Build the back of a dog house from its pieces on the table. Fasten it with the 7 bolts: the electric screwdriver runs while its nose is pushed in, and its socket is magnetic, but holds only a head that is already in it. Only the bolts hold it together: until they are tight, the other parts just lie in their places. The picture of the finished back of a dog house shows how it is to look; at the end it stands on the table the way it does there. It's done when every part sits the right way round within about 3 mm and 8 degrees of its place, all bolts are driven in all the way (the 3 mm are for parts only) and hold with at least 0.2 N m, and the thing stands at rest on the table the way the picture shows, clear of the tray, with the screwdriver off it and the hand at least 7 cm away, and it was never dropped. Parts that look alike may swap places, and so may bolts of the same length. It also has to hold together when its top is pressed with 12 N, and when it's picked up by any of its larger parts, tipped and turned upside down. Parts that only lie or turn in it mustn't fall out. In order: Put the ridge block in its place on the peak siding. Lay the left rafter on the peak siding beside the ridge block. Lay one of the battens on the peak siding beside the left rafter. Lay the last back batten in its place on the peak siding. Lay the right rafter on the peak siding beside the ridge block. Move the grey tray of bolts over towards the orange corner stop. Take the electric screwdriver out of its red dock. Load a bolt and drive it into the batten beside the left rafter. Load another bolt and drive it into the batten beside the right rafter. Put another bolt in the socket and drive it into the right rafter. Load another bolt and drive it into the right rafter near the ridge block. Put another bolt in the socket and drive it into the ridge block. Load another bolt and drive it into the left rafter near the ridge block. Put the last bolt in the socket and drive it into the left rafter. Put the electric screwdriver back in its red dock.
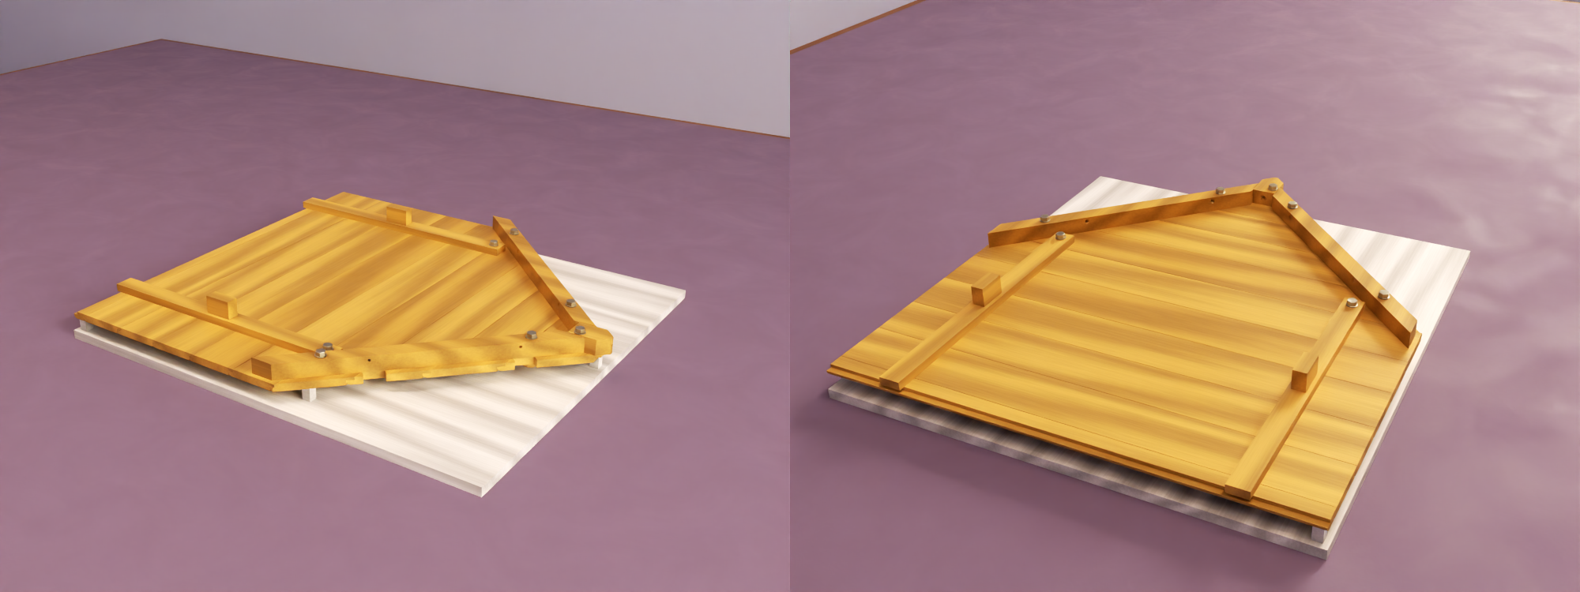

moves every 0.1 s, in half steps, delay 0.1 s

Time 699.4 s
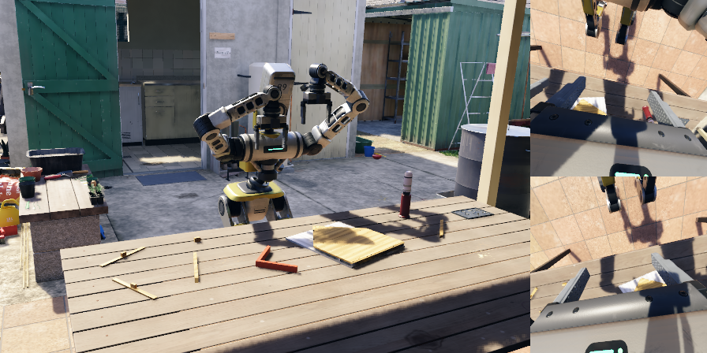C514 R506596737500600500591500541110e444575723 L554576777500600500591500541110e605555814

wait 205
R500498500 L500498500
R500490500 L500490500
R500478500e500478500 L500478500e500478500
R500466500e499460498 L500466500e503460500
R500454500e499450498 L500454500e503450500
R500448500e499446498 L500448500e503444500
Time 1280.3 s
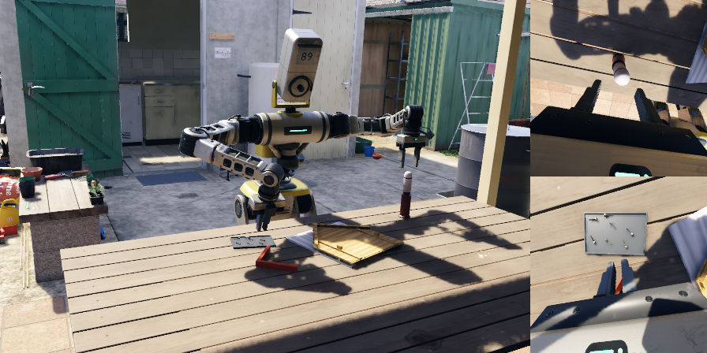C514 R498646641486594531591500542012e440575649 L646612736499600500408499460059e636582804

R486518532485472489500 L504526492
R482526547480460485504 L503538490501500502495
R478532559476454480500 L503548493
R480532558478454479500 L503554493
R485530548483462483497 L500556497502500499500
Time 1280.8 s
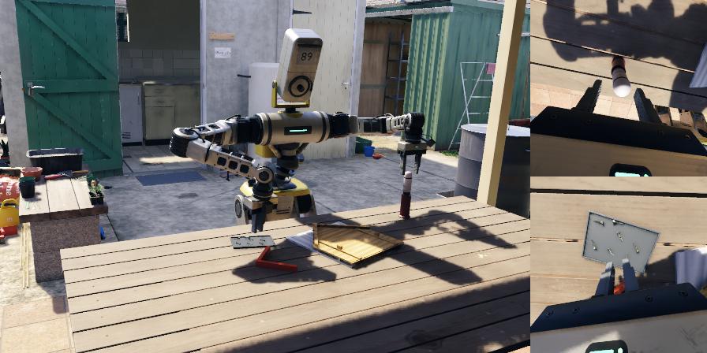C514 R493652651491599511574499567016e430577656 L647620735499600501408499460057e637581803

R490524531489474488500 L500550500
R494516516494486495500 L500540500
R497512507498496497500 L500528503
L500516503
R500500500500500500500 L500508500
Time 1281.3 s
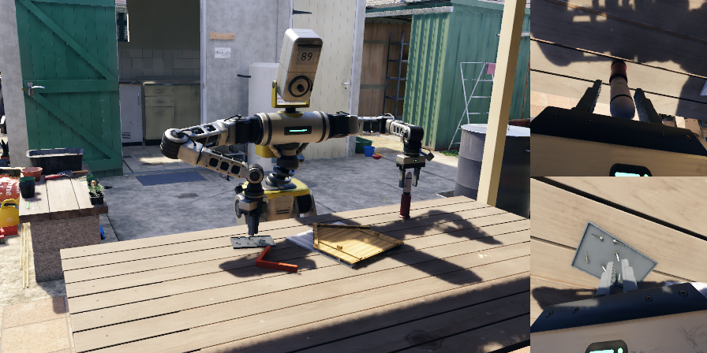C514 R491658659500600500558500581013e423579662 L647633734499600502408500460057e636580804

hold
R500500500 L500500500500500500460
L500500500500500500460
L500500500500500500460
L500500500500500500490
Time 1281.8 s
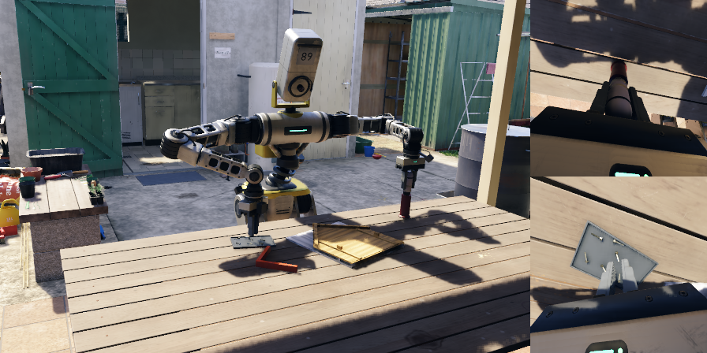C514 R491658659500600500558500581013e423579662 L647634734499600502408500460032e636580805

L500500500500500500490
L500500500500500500490
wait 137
R500502500
R500504500500504500500
R500510500500506500503
R497516500500506500500
R497518500500506500496
R500516500
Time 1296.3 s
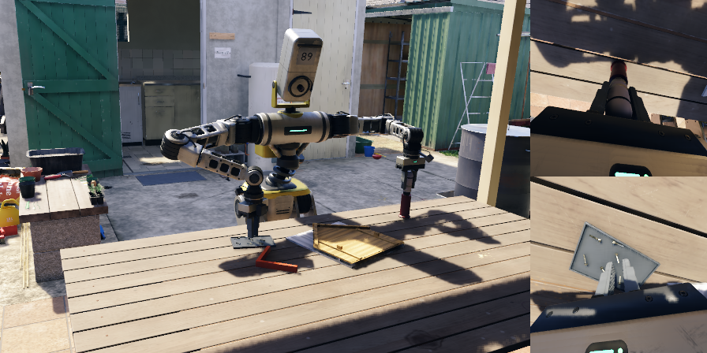C514 R491660659500600500561500579016e423580662 L647634734499600502408500460032e636580805

R500514500
R500512500
R500510500
R500506500
R500506500
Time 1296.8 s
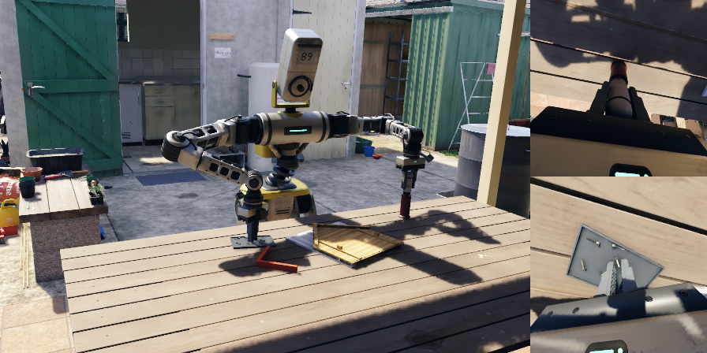C514 R491664659500600500562500578012e424581661 L647634734499600502408500460032e636580805

hold
R500506500500500500488
hold
hold
hold
hold
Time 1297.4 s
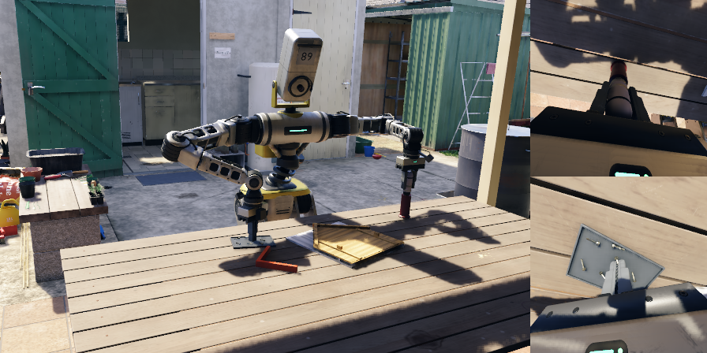C514 R491664659500600500562500578002e424581661 L647634734499600502408500460032e636580805

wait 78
R500502500 L501498502
R500494500 L501494502499500498500
R500484500503506500500 L501478502
R500474500504512502500 L501460502497500500500
R503472498506524505500 L500444500
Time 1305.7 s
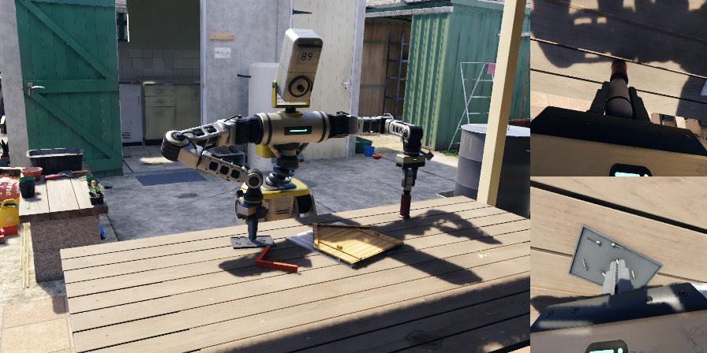C514 R491661659499600501564499576002e423581661 L647631735500600501408500460032e635580805

R507472493510538510500 L498430501
R511476487515550511500 L498424501e509504489
R512480486518560512500 L496426498
R517484486520562511500 L489438491498500501500
R518484484522562507500e518494484 L477458482498500504500
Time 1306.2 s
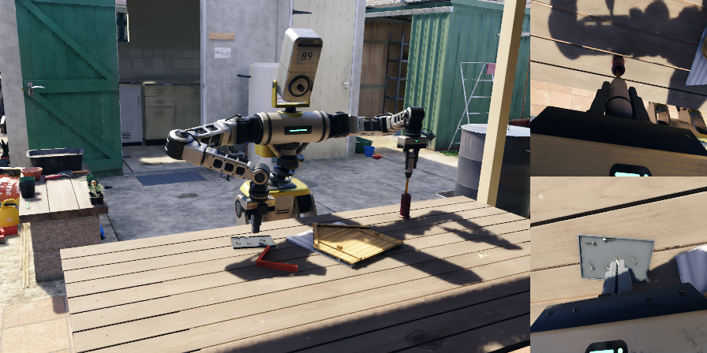C514 R493654656494599516591499541002e428579658 L646611735499600500408499460032e637580803

R520484483522562504500 L460478467497500510500
R523486481521562502500 L442494456495500513500
R523490481522562499500 L429506445493500515500
R525492480522564497500 L423512440494500516500
R527496479521564492500 L423514440494500516500
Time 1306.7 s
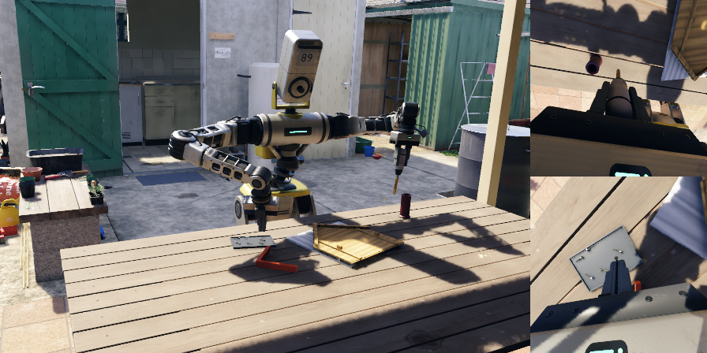C514 R500651651508593537598499481002e431579655 L632608723489599495409488460032e642578795

R525498477520562491500 L425516443493500515500
R525500477519562489500e485504513 L423516444492500513500
R525502477517562486500 L421516441492500513500
R524506478516560484500 L420516439493500515500
R523508481513558484500 L417514439495500513500
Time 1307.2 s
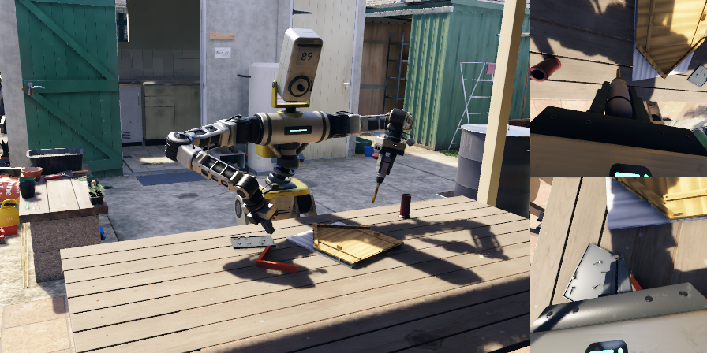C514 R507650645541582539570499428002e427581658 L610613707476597490411474462032e648573781

R521506485510550486500 L415514435494500512500
R519506492507538490500 L414516434492500513500
R517506496504522492500 L414518434493500515500e500490410
R512504499502510496500e500500500 L413518439493500515500
L414514441494500512500e488498410
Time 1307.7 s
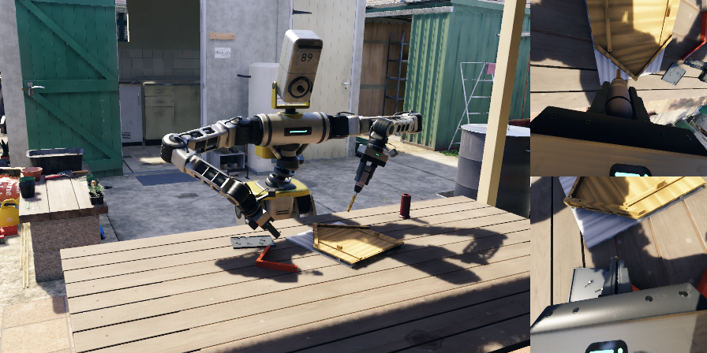C514 R512653642561574527540500408002e422584663 L587618689465592486415462463032e651570757

Re502494496 L418514440494500512500
L421516441493500515500
L421512441492498513500
L423514440492498513500
L424512438492500516500
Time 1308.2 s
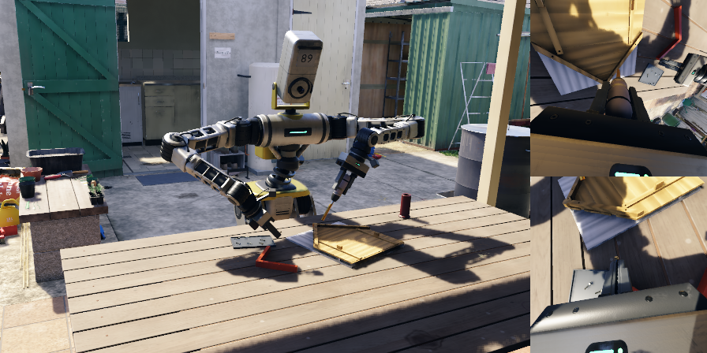C514 R512652642562574527539500408002e422583662 L564622673454587481420450465032e646571732

L423512437492500516500
L420514436492500516500
R500500500 L425516443492500516500
L438518454492500513500
L454518466494500509500
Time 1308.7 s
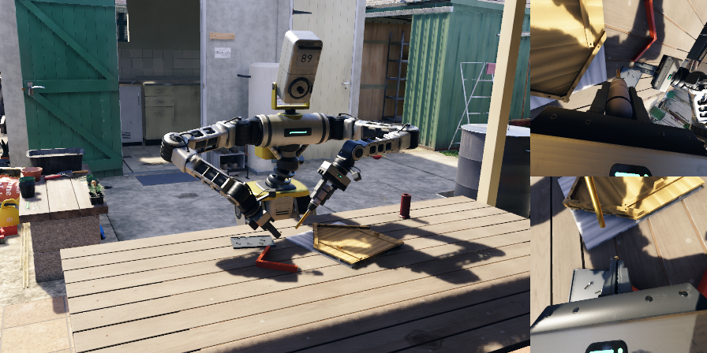C514 R512652642562574527539500408002e422583662 L543627657442578476428437469032e635577713

L467518477496498505500
L480514485
L491508494498500501500
L498504497
hold
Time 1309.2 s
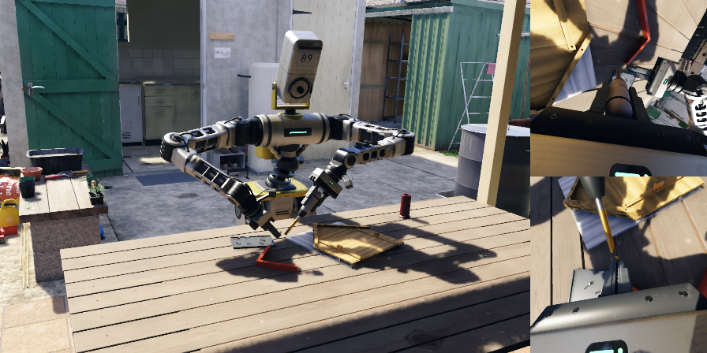C514 R513652642562574527539500408002e422583662 L536631653440576474431434470032e629582707

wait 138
L500496500
L502490499
L499484498
L494484495
L490486493
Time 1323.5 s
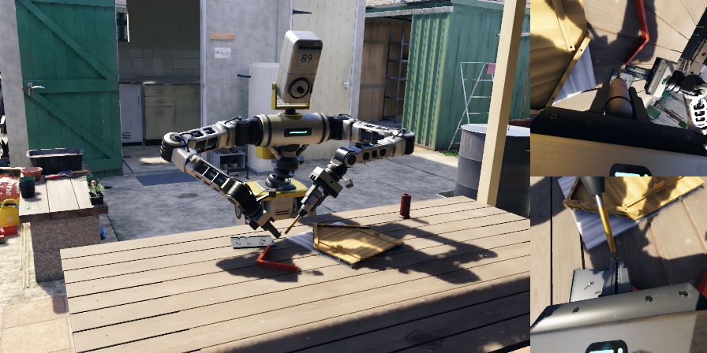C514 R513652642562574527539500408002e423583662 L536629652440575474431434470032e629581707

L487488489
L490494490
L494500495
L498502497
hold
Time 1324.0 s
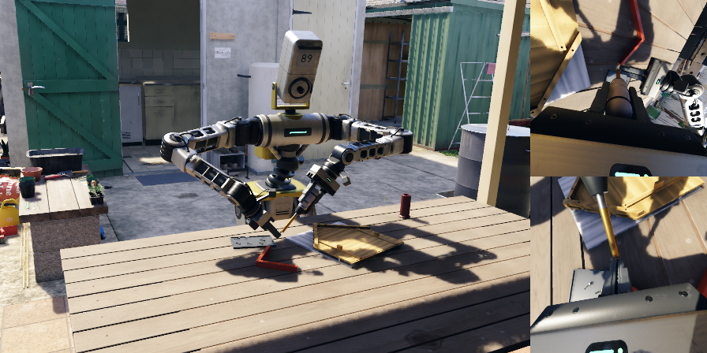C514 R512652642562574527539500408002e422583662 L534627650440576474431434470032e627580704

L497500500
L496498498
L496498498
L494498499
L494498499
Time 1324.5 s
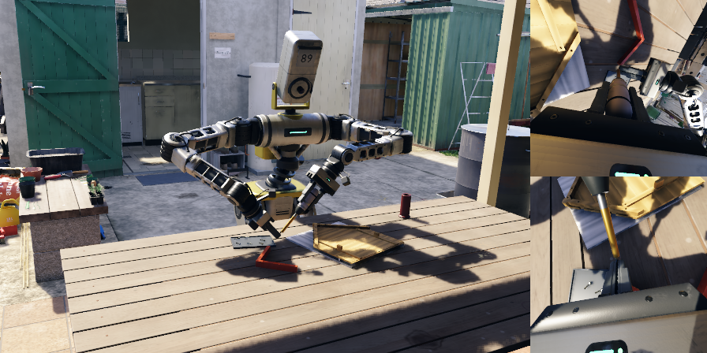C514 R512652642561574527539500408002e422583662 L533627650440576474431435470032e626580704

L494498499
hold
L497502502
L500504503
R503496500
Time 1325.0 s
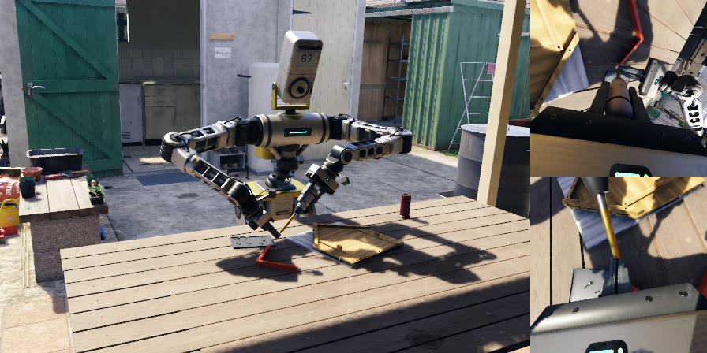C514 R512653642561574526539500408002e422583662 L533627649440576474431435470032e626580703

L501506502
L501506502
hold
L497504500
hold
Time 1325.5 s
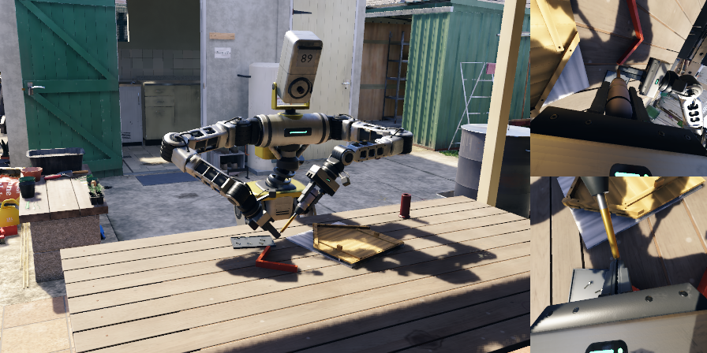C514 R512653642561575526539500408002e423583662 L533627650439575474431434470032e626581704

hold
hold
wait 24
L497502500488516494500
L494502499461548483500
L492502499441574476500
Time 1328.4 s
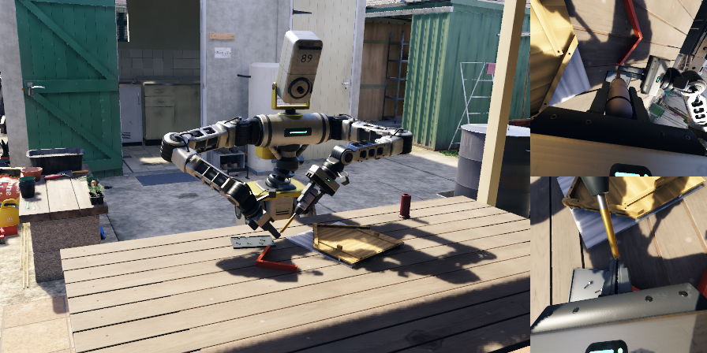C514 R512653642561575526539500408002e423583662 L533627649440575474426435483032e626581704

L491500501433582471500
L491500501433582471500
L494500502433582471500
L495500503433584471500e498496497
Re500500500 L495502503433584471500
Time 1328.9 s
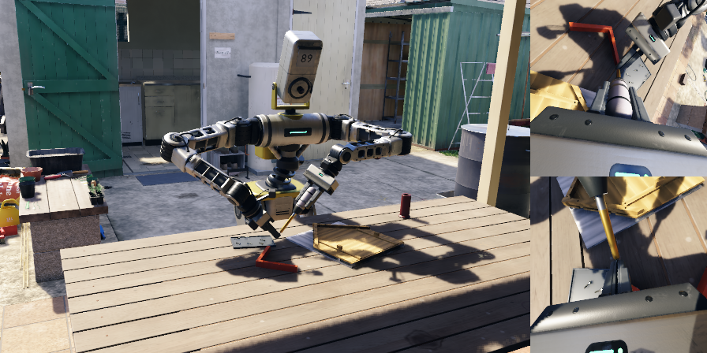C514 R512653642561575526539500408001e422583662 L531626650440575474436474572032e625581703

L497502502445568478500
L498502501472534488500
hold
hold
hold
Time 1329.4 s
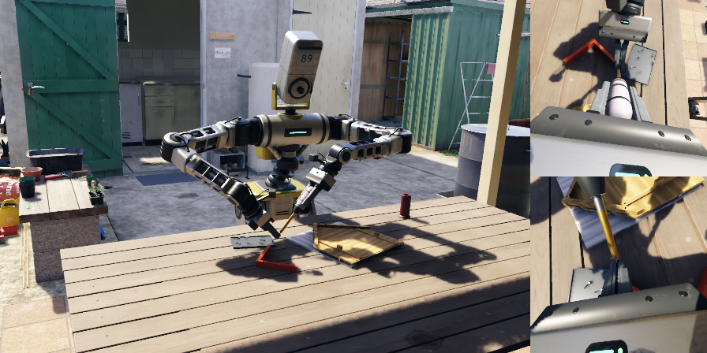C514 R512653642561575526539500408002e422583662 L531626650440575474467507594032e625580703

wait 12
L499502498501498502500
L499502498521472509500
L500504497549438521500
L500506497563422527500
L500506497565418530500
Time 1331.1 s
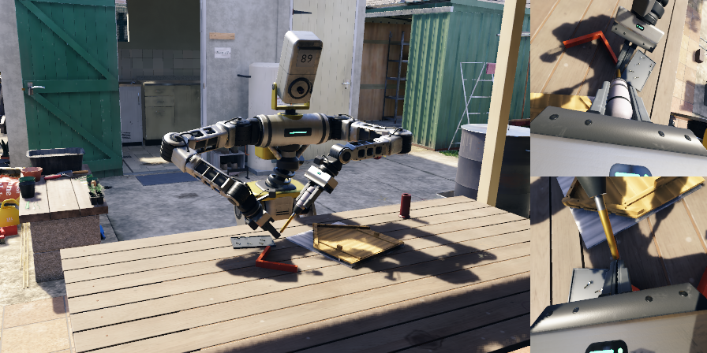C514 R512653642561575526539500408001e422583662 L531626650440575474441480579032e625580703

L500504497567416529500
L500504497567416529500
L499504498567418529500
L500504500564420528500
L500502500543444519500
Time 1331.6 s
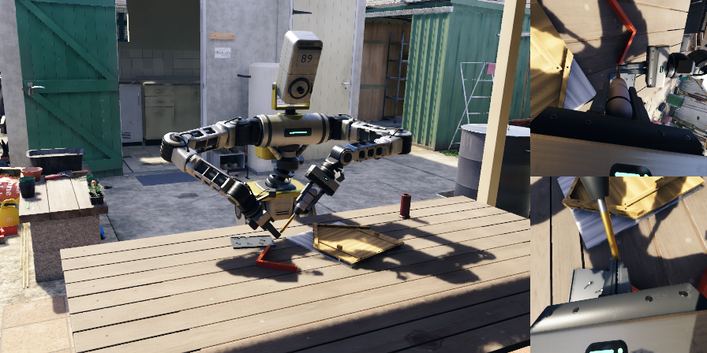C514 R512652642561575526539500408001e422583662 L532627649440576474424436492032e625581703

L500500500517478507500
L500500500504496502500
hold
hold
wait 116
R501500502500500500514
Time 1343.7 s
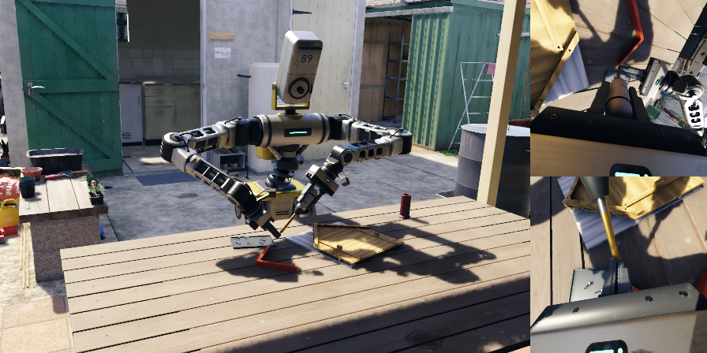C514 R512652642561574526539500408002e422583662 L532627649440576474431434470032e626581703

R501500502500500500509
L497500500
hold
R499500498
R496498498 L503496500
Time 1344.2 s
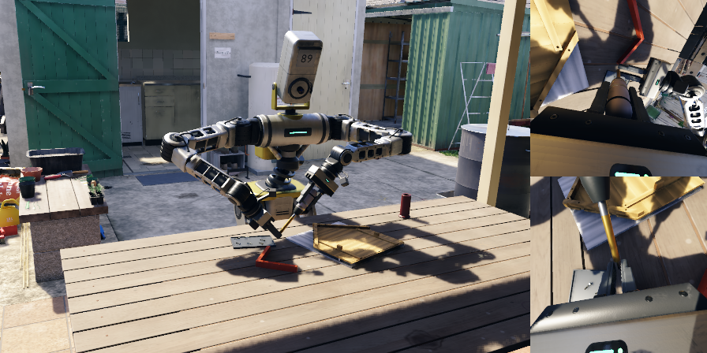C514 R513652642561574527539500408011e423583662 L532627649440576474431434470032e625581703

R495496496 L507494503
R492492496 L510488503
R492488496 L513484505
R496486498 L520480508500500497500
R508486501 L530476511504500492500
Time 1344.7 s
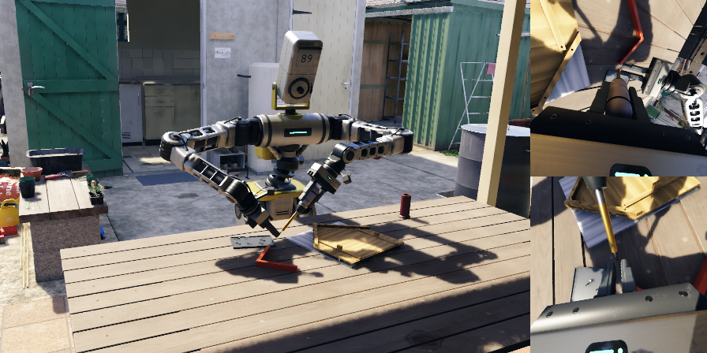C514 R511650641561574527539500408011e422582663 L535625650440576474430435470032e627580705

R528490505498500501500 L541476520507500485500
R548496512498500504500 L556476527509500479500
R565500520498500504500 L573476537511500475500
R579504525498500504500 L584476546514500471500
R587504529498500504500 L591480548512500469500e526454540
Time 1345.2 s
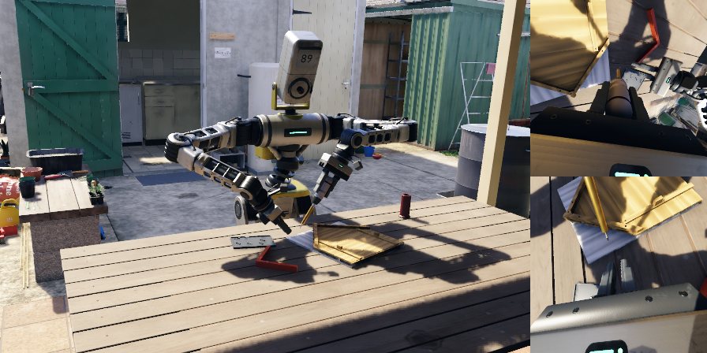C514 R523649644560576526539500408011e427582658 L550619658455587481420451465032e632571710

R588504531e570494453 L592488550512500469500
R588504528500500503500 L591494548514500471500e523472540
R587502526498500504500e583494461 L590500544514500471500
R589502525 L586506542512500469500
R589504525498500504500 L579514539514500471500
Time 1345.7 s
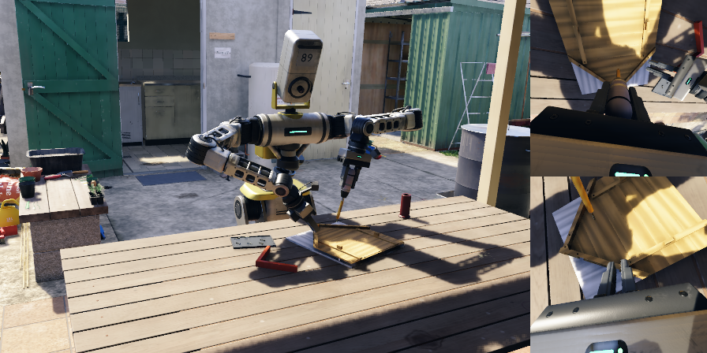C514 R548650652557578525540500408011e447580646 L575617671482598492410481461032e639562721

R591504524 L566520531510500476500
R591506524498502504500 L549524521507500483500
R588506524e596492491 L525522511505500489500
R578506521497500502500 L511518505504500495500e499502498
R563510517497500502500 L504510502
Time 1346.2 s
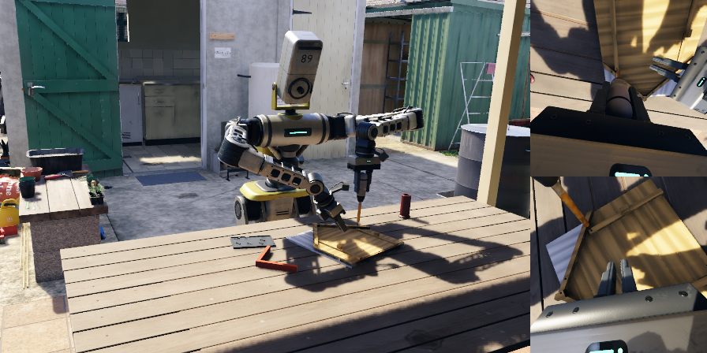C514 R573652659554581523539500408011e474580641 L588623677499600500408499460032e642562726

R548516512
R527524508
R512522504500500500500 L500498500
R504520502
R501514502
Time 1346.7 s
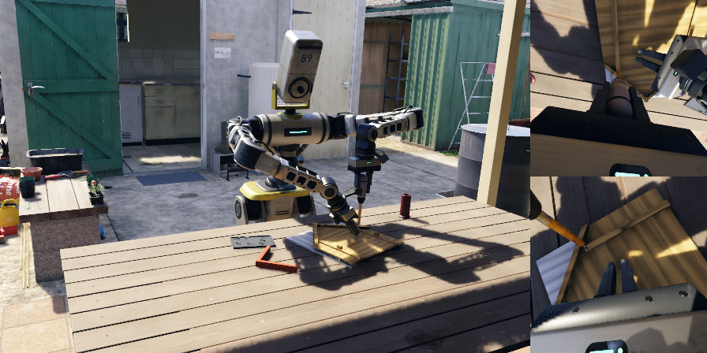C514 R582656662553582523539500408011e487582642 L588623678499600500408500460032e641562726

R499508498
R499504498
hold
hold
hold
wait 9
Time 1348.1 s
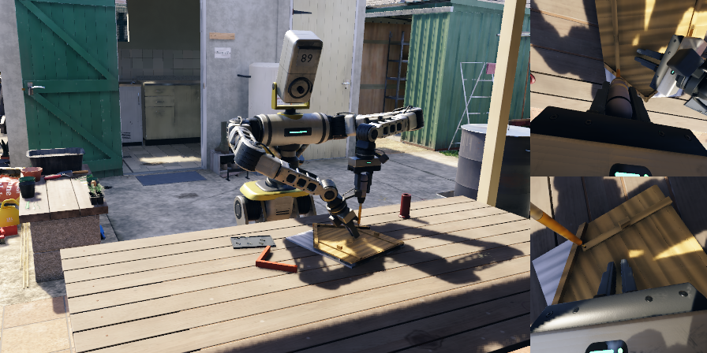C514 R582658662553581523539500408011e487584642 L588623678499600500408500460032e641562726

hold
hold
hold
hold
hold
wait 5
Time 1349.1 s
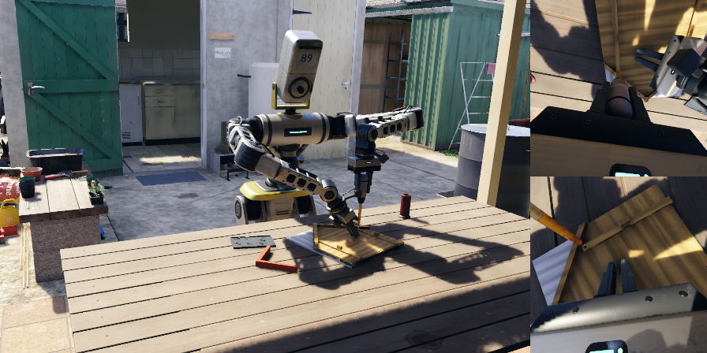C514 R582658662553581523539500408011e487584642 L588623678499600500408500460032e641562726

hold
hold
hold
hold
hold
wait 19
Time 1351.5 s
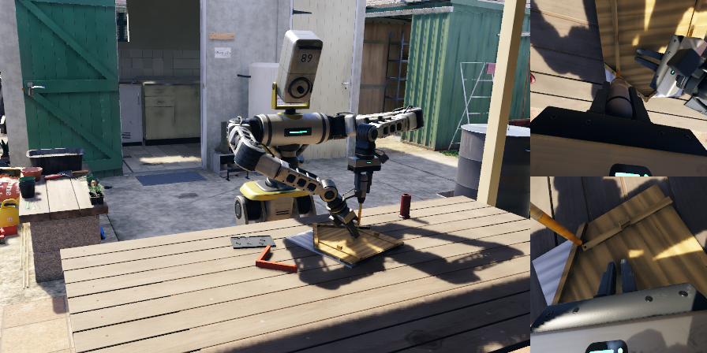C514 R582658662553581523539500408011e487584642 L588623678499600500408500460032e641562726

hold
hold
hold
hold
hold
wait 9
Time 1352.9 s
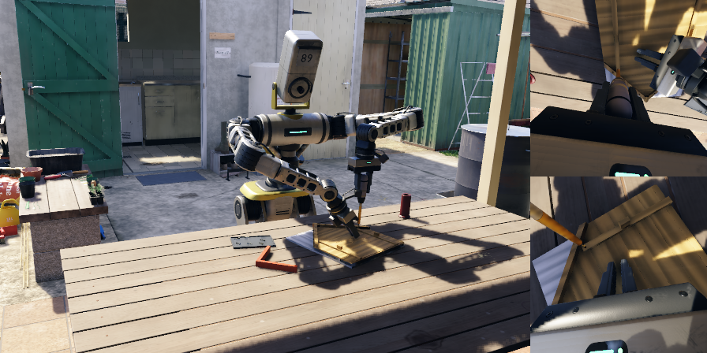C514 R582658662553581523539500408011e487584642 L588623678499600500408500460032e641562726

hold
hold
hold
hold
hold
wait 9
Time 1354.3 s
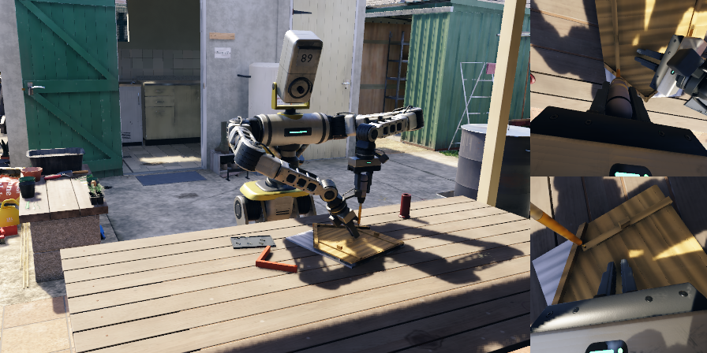C514 R582658662553581523539500408011e487584642 L588623678499600500408500460032e641562726

hold
hold
hold
hold
hold
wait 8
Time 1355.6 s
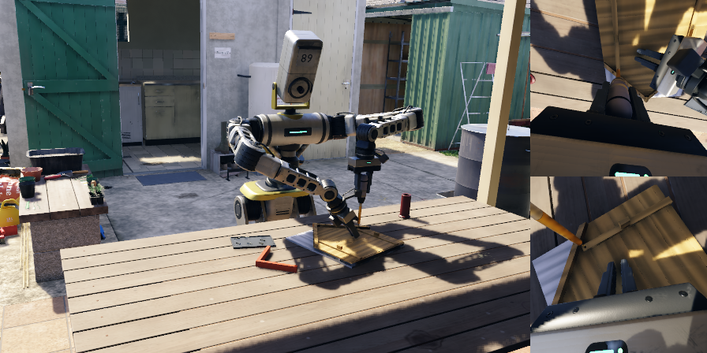C514 R582658662553581523539500408011e487584642 L588623678499600500408500460032e641562726

hold
hold
hold
hold
hold
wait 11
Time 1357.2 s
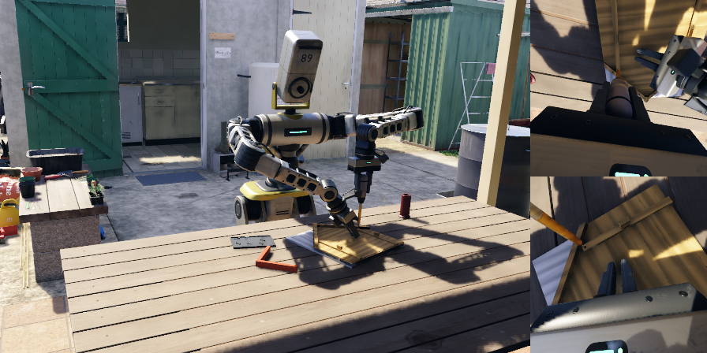C514 R582658662553581523539500408011e487584642 L588623678499600500408500460032e641562726

hold
hold
hold
hold
hold
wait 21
